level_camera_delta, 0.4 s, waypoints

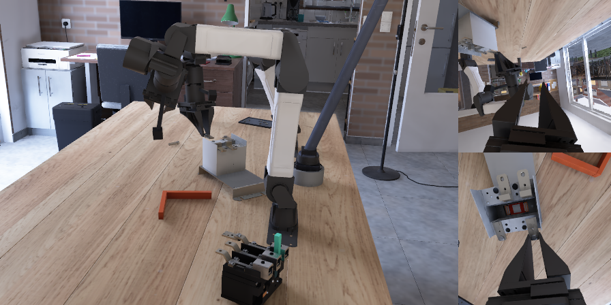R -58 409 1343, 10 98 -15, -84 0 -55, 16. L -167 289 1144, -18 48 86, -96 -29 -4, 27. Camera 1302, 1 33 94, 100 -3 0

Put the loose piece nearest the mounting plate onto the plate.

R503510502502502497490 L500500500500500500500
